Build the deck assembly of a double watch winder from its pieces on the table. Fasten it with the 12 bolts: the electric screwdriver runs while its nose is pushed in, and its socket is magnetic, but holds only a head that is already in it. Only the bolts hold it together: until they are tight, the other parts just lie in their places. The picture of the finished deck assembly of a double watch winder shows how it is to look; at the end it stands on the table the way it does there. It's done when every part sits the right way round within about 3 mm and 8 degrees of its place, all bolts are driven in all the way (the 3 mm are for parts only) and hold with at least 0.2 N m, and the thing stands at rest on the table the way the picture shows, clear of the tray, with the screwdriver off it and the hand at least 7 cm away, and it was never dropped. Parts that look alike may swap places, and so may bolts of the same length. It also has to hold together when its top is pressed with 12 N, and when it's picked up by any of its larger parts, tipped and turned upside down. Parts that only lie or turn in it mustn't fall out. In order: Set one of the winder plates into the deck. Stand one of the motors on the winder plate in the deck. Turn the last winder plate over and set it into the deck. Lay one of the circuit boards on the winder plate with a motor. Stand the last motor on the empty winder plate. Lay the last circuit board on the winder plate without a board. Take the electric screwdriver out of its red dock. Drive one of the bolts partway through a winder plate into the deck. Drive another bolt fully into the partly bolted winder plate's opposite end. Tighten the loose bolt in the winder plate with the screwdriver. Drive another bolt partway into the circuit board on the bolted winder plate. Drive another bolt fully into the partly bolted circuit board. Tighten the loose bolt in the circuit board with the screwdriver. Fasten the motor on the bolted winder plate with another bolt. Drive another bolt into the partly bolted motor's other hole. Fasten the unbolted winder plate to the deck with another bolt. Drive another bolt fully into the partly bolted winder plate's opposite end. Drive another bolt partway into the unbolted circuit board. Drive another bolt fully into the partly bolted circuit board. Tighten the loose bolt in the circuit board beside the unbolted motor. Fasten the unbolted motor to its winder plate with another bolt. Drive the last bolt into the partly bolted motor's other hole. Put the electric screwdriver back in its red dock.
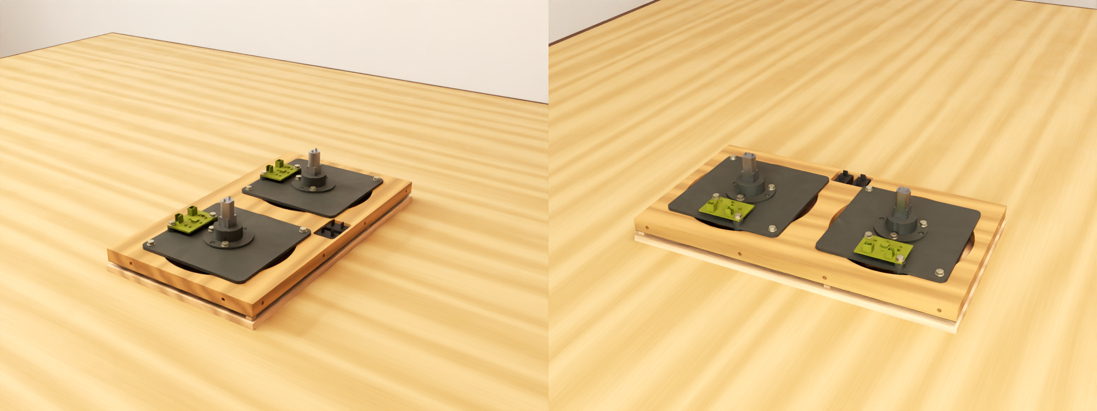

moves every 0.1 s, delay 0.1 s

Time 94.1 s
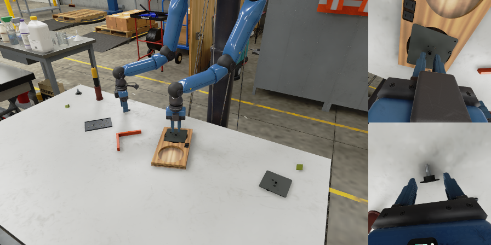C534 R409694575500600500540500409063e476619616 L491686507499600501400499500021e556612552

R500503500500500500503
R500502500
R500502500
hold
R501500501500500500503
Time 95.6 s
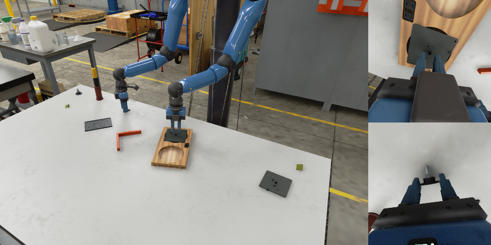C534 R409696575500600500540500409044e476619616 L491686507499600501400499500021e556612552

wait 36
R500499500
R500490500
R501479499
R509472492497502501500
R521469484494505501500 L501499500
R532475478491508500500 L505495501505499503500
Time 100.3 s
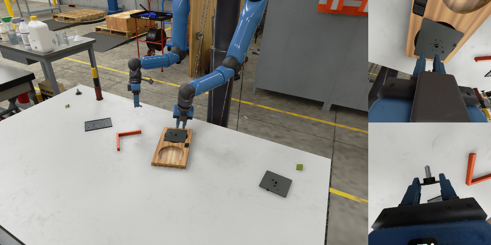C534 R434678558498597476520477405044e492622626 L498680508484595526401485494021e562613550

R544488469487511493500 L516481503517498516500
R543487469488511491500 L515482502515498517500
R542487471488510489500 L515483500513498518500
R543488472488510488500 L514483499512497520500
R545488472489510487500 L514483499510497521500
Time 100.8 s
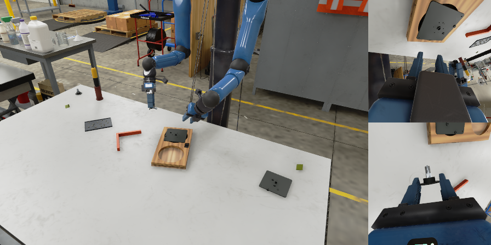C534 R461671540507588452492453412044e499621635 L507668508451571551414454481032e574616548

R547488472490510485500 L514483499509496521500
R546486471490509484500 L513482499507496522500
R545486471491509483500 L514481498505495523500
R543488472493508482500 L514481497503495523500
R541488474494507482500 L513482498502495523500
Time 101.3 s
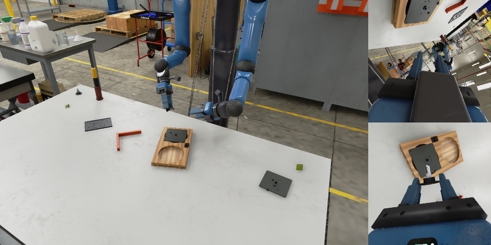C534 R483664526519576438465446423044e499621638 L514659507425541552439427469032e581618551

R533490479495506485500 L502488504501496518500
R522493485496504489500 L488495510501497511500
R511496492498502494500 L481500513501498506500
L483503511
L490503507
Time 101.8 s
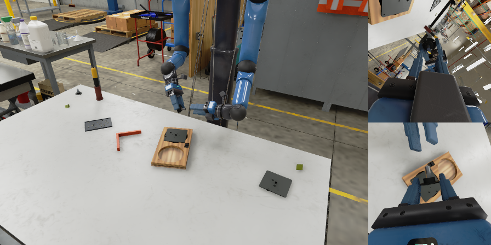C534 R496660517529567432449450430044e497622636 L511655511414520548460415464032e583619556

L497501502
hold
hold
hold
hold
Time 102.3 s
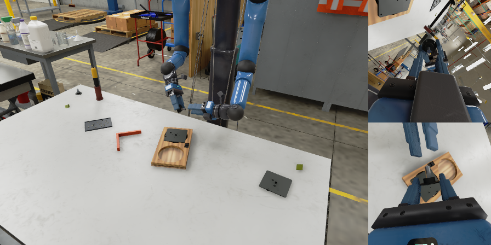C534 R496661517529567432449451430044e497622636 L509656512414520547460415464032e583620557

hold
hold
hold
hold
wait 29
L499500501502500499503
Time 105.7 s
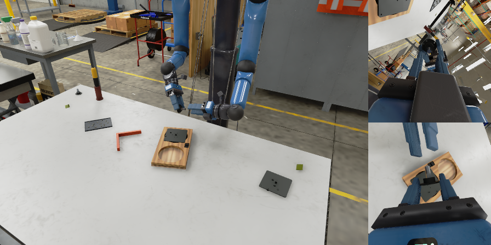C534 R496661518529567432449451430044e497622636 L509656512414520548460415464032e583620557

L495501503512498494500
L490502505523495488496
L487504507530493484500
L486505507532493483492
L488504506526494486500
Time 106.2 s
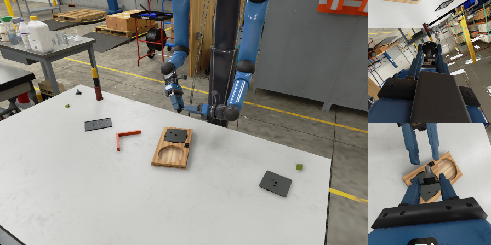C534 R496661518529567432449451430044e497622636 L504657514415519548450444434035e582619557

L491503504519495490500
L495502503512497494500
L497501502508498496500
L497500502506499497500
L497501502505499498500
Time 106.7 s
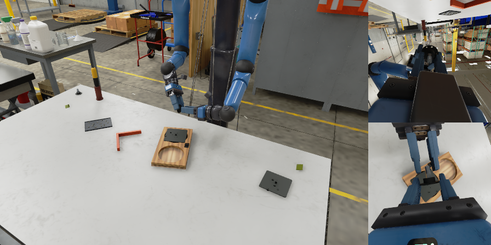C534 R496661518529567432449451430044e497622636 L501659516414518548449473418027e581619556

L496501502
L497500502
L498500501500500499500
L498500501500500499473
hold
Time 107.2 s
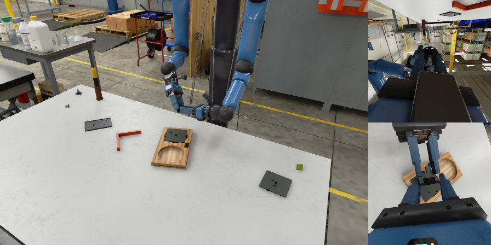C534 R496661518529567432449450430044e497622636 L499659517414518548449477417027e580619557

hold
hold
hold
hold
hold
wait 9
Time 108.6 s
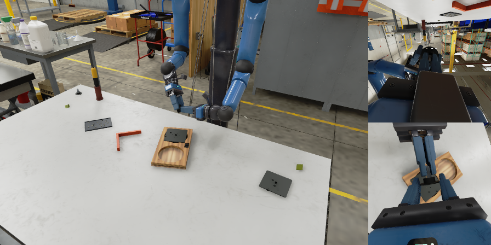C534 R496661518529567432449450430044e497622636 L499659517414518548449477417009e580619557

R501499499499500500515
R501499499499500500512
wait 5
R500500500
hold
hold
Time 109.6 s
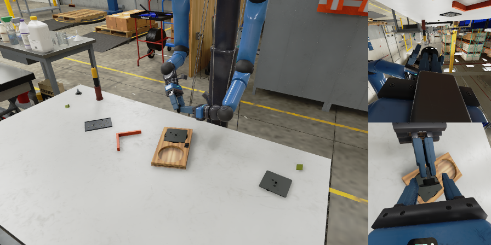C534 R496660517529567431449450430056e497622636 L499659517414518548449477417009e580619557

R500499501
R498494506
R495488512
R493484517
R493482519
R494486515
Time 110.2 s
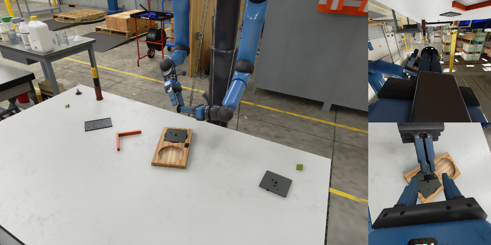C534 R494655523529567431449450430056e499621641 L499659517414518548449477417009e580619557

R495490510
hold
R499499501
R500500500
hold
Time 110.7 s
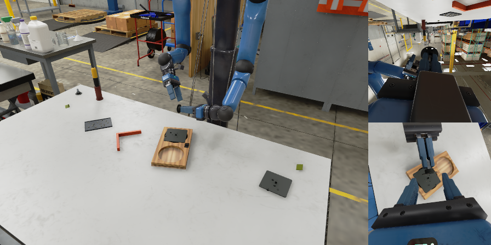C534 R492651527529567431449450430056e500620643 L499659517414518548449477417009e580619557

hold
hold
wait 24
R498500502501498502500 L500501500498501499500
R492501505502492509500 L498504499495504495500
R486502509502486516500 L497508498491508492500
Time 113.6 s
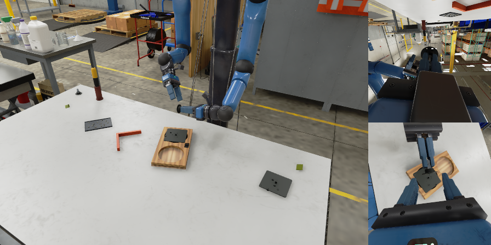C534 R491652528529568433453449428056e500621642 L499660517415521549447476419009e580619556

R481503513503481521500 L496511498487511489500
R479504515505478524500 L495513498485512487500
R478504515506476524500 L495513497484512486500
R478504515507476523500 L497513496484513487500
R478504515508475522500 L497512496483513487500
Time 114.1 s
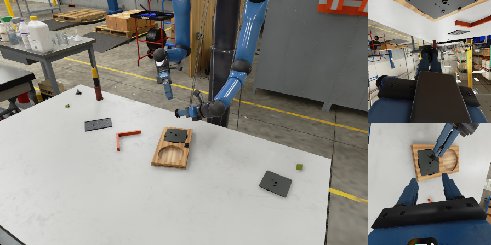C534 R482653534522582447501445416056e499621638 L496666516432548556428472436009e575617551

R477503516509475520500 L497512496483513487500
R476503517510474519500 L497513495482513488500
R476503516511474517500 L497512494482513489500
R476503517513474515500 L497512495482513489500
R476503517513474513500 L496511494482513489500
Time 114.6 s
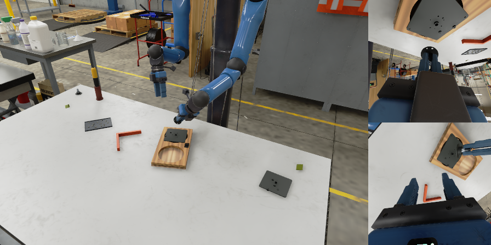C534 R468655544508596472563474427056e495622629 L495674513464581546408476470009e565614548

R478503516513476511500 L496511494481513489500
R481502514512479508500 L495511493481513490500
R486501509509484505500 L495511492481512491500
R491501506506490504500 L496510492481512491500
R496500503503496502500 L496508492482512491500
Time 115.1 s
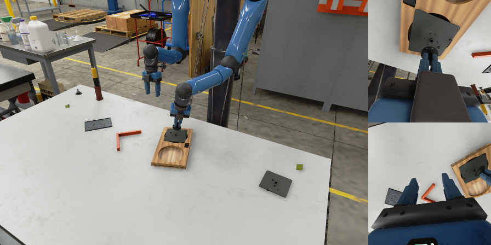C534 R457657551499600494589498454056e492622623 L492680509490598519401490500009e558612550

L496508493485510493500
L498511496491506496500
L499511499496502499500
L500506500
L501502500500500500500
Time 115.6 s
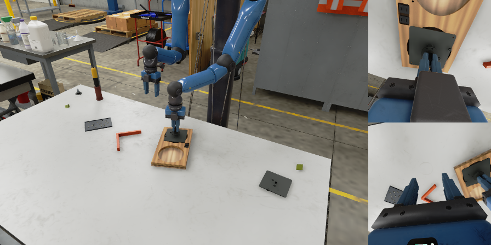C534 R457657552498600495590500455056e492622623 L491685506500600501401500514009e555612552

hold
R500500500
hold
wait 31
L500501501499500500500
L500502501
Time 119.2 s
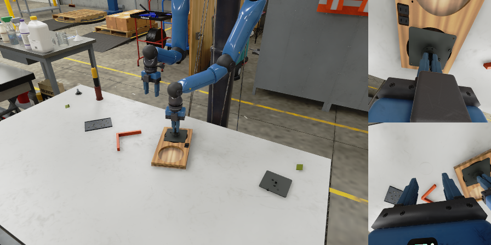C534 R457657551498600495589500455056e492622623 L491686506500600501401500514009e555612552

L500502500
hold
L500501500
L500501500
hold
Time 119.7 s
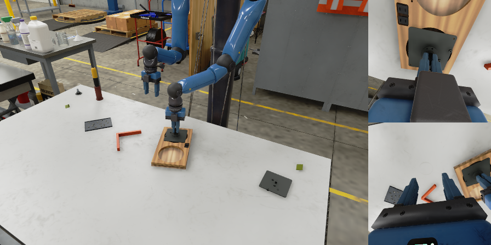C534 R457657551498600495589500455056e492622623 L491687507500600500401500514009e555612552

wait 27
L500500500
L500501500
L500501500
L500501500
L500502501
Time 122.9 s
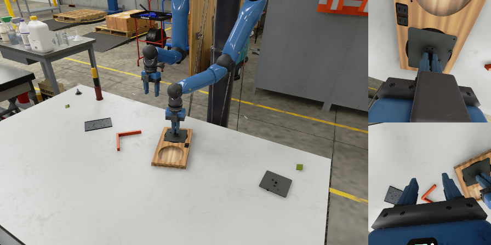C534 R457657551498600495589500455056e492622623 L491687506500600500401500514009e555611552

hold
L500501500
L500501500
hold
hold
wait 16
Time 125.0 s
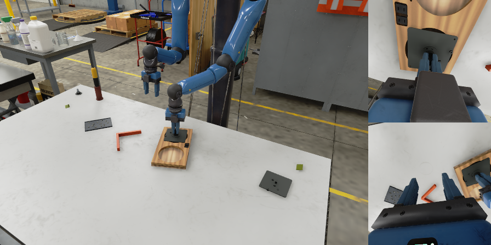C534 R457657551498600495589500455056e492622623 L491688507500600500401500514009e554611552

hold
hold
hold
hold
hold
hold
hold
hold
hold
hold
L500500500500500500515
L500500500500500500513
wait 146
R500499500 L500498500
R500493500498500501500 L501488500
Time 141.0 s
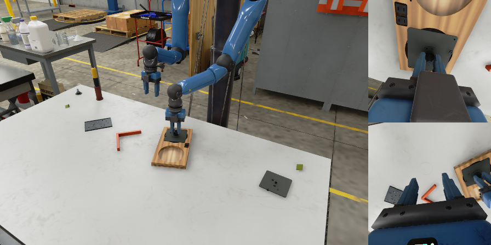C534 R457657551498600495589500455056e492622623 L491688507500600500401500514022e554611552

R500487500495500503500 L503477499
R500490500 L510473493500499500500
L520474485500499500504
L529479478500499500500
L535484473500499500507
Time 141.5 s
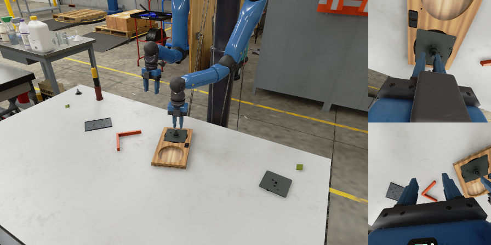C534 R457653551495599491589500455056e493622624 L496677503500600500401500513022e559613552

L537486471500498499500
L536487472500498499510
L537487472
L538487472500499500503
L538486471500498500500
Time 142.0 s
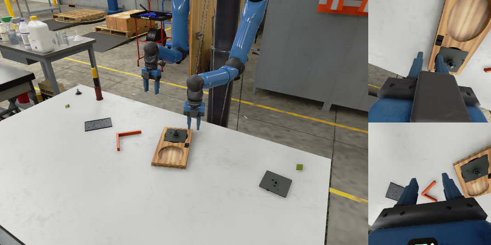C534 R457653551495599491589500455056e493622624 L515669488500600500401500511032e567615549

L537485471500498499500
L536484471500498499500
L536485472500498500506
L537486473
L538487473500499499500
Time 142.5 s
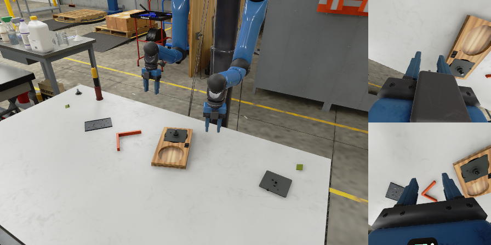C534 R457653551495599491589500455056e493622624 L536661472499600501400499507041e572614543

L538486472500498499500
L537485472500498499505
L537485471
L536485472500499500503
L535485473500498500500
